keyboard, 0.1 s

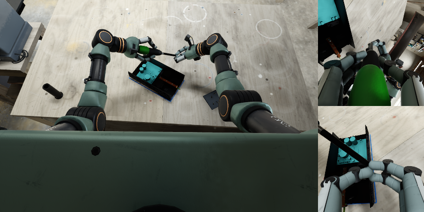R 93 681 545, -63 71 31, 56 15 81, 0, tips 0 -5 129, 12 5 130, -12 3 130. L -31 594 507, 79 55 28, 35 -77 53, 20, tips 0 20 145, 12 -16 146, -12 -17 146. Base. Camera 830, 0 93 36, 100 0 0

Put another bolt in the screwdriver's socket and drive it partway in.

R> d1 f1 w1 index 0 1 0 middle 0 2 1 L> x15
